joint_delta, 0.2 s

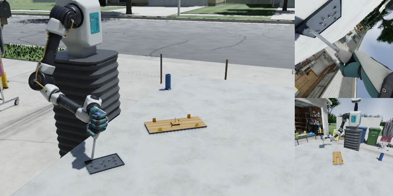R joints -17 25 87 -76 -51 7, 358 -527 171, 6 -99 9, 97 3 -25, 0, tips 36 62 103, 20 35 71, 5 34 70, -9 30 65, -21 29 64. Torso joints 430. Base. Camera 995 -1367 692, -39 85 -35, 91 41 -1

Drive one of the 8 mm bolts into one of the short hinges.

R498501503503500501500t499503499i501510484m500511490r498513488l501510481 B500500500
